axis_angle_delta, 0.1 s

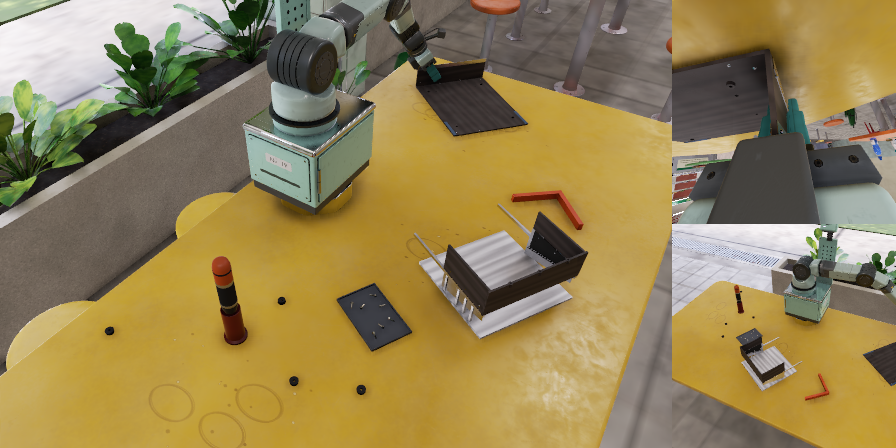R -4 696 38, 36 45 -82, -76 64 1, 13. Camera 673 -879 911, -42 60 -68, 82 57 0

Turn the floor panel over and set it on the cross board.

position: 0.0 0.0 0.8; gripper: 0.0
